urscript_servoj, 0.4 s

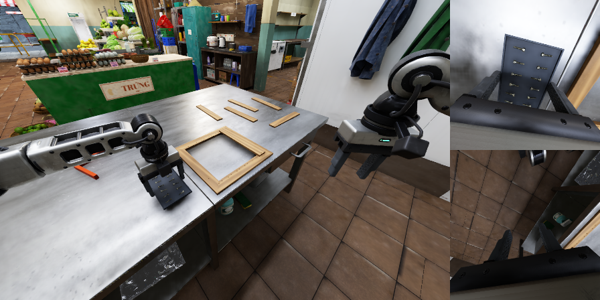R joints 89 63 -73 115 -84 104 56, 390 -270 931, 0 0 -100, 7 100 0, 54. L joints 73 49 -80 103 -102 90 -82, 443 213 791, 0 0 -100, 70 -71 0, 96. Torso joints 310. Base. Head 3 39. Camera 126 5 1195, 78 4 -63, 5 -100 0
servoj([1.5476, 1.0995, -1.2771, 2.0007, -1.4656, 1.8238, 0.9834]) # right
rq_move(129) # right
servoj([1.2739, 0.8471, -1.3927, 1.7939, -1.7734, 1.5638, -1.4369]) # left
rq_move(33) # left
set_torso([0.310])
set_base([0.000, 0.000, 0.0000])
set_head([0.0523, 0.6746])

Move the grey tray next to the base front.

servoj([1.5469, 1.1017, -1.2770, 2.0026, -1.4657, 1.8227, 0.9833]) # right
servoj([1.2552, 0.8446, -1.4013, 1.7876, -1.7920, 1.5431, -1.4404]) # left
rq_move(56) # left
set_head([0.0536, 0.6744])
